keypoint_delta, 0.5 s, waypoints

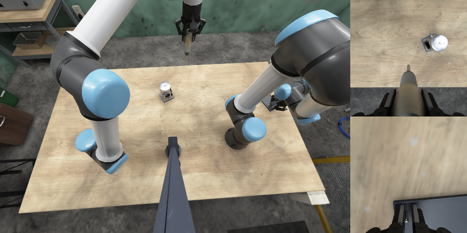R 692 811 410, -1 100 0, -34 -1 94, 10. L 66 428 598, 0 100 1, -100 0 -6, 37. Camera 839, 0 92 38, 100 0 0

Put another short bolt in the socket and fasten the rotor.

R500500501497500509503500491 L500499500510500501491500499
